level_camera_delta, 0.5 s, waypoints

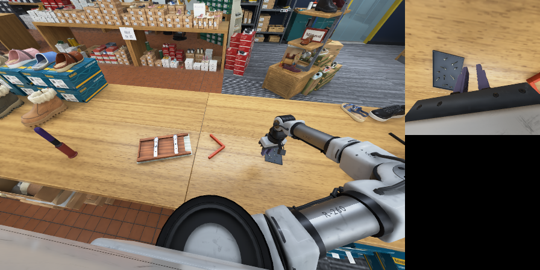R 340 621 397, 0 100 -1, -98 0 -20, 19. Base. Head 9 50. Camera 705, 0 77 64, 100 0 0

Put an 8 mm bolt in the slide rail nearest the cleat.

R500499500500500500500 B500475500
